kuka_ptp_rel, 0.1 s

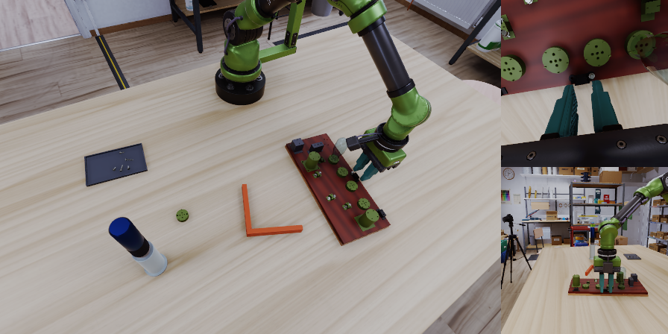R joints -4 43 13 87 -28 60 -76, 476 103 36, 0 0 -100, -99 17 0, 22. Camera 622 -380 588, -45 34 -83, 52 85 7

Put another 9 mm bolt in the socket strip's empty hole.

PTP_REL {A1 1.22, A2 -1.13, A3 0.08, A4 0.06, A5 -0.06, A6 1.24, A7 -1.75}
GRIP(25.6)
